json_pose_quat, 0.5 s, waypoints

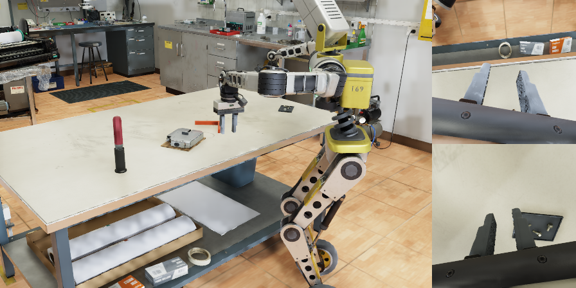R 273 -599 117, -1 0 -100, 19 -98 0, 24. L 421 196 164, 1 0 -100, 86 52 0, 38. Base. Camera 241 1782 730, 13 -92 -37, -99 -15 1
{"right": {"position": [0.273, -0.599, 0.117], "rotation": [0.002, 0.995, 0.095, -0.004], "gripper": 0.024}, "left": {"position": [0.421, 0.196, 0.164], "rotation": [0.003, 0.492, 0.871, 0.001], "gripper": 0.038}, "base": [0.000, 0.000, 0.000]}

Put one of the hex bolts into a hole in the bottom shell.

{"right": {"position": [0.186, -0.664, 0.126], "rotation": [0.002, 0.930, 0.366, -0.002]}}
